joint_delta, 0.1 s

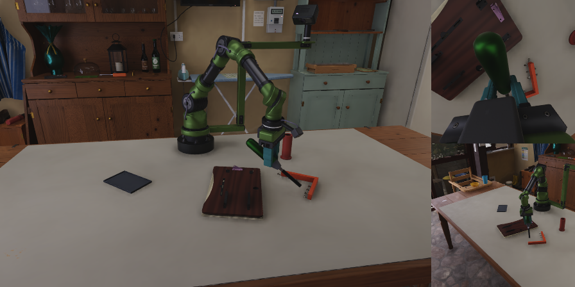R joints -37 36 -17 86 -4 78 126, 406 220 104, -13 6 -99, -72 68 14, 32. Camera 1257 -93 507, -92 14 -36, 15 99 0

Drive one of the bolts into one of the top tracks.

R524513511514533447466490
